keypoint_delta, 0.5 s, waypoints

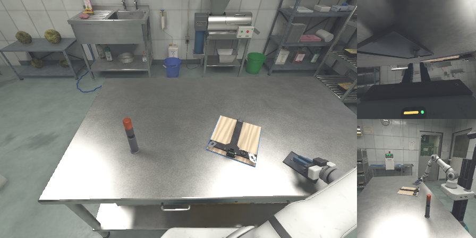R 566 692 460, -23 47 85, -97 0 -26, 17. Base. Head 0 43. Camera 731, 0 69 73, 100 0 0

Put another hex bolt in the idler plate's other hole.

R501507500501501500500500500 B500500500
